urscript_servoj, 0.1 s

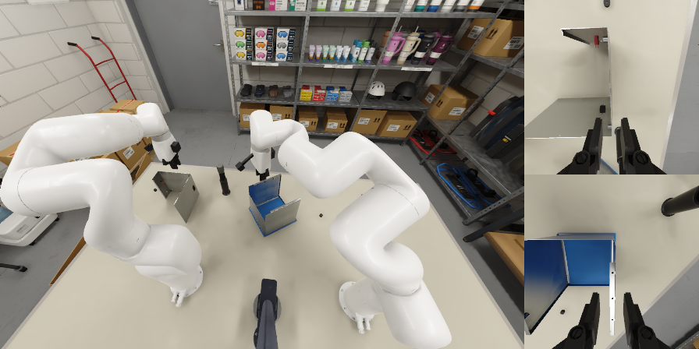R joints 95 29 -63 91 27 76 -95, 448 73 1009, 0 0 -100, 83 55 0, 28. L joints -6 -4 -14 119 -1 64 68, 482 492 997, 0 0 -100, 100 -3 0, 22. Camera -81 9 1568, 68 8 -73, 11 -99 0
servoj([1.6595, 0.5142, -1.0977, 1.5922, 0.4722, 1.3267, -1.6608]) # right
rq_move(174) # right
servoj([-0.1127, -0.0620, -0.2512, 2.0823, -0.0130, 1.1228, 1.1817]) # left
rq_move(193) # left

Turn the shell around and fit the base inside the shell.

servoj([-0.1191, -0.0459, -0.2568, 2.0957, -0.0170, 1.0877, 1.1954]) # left
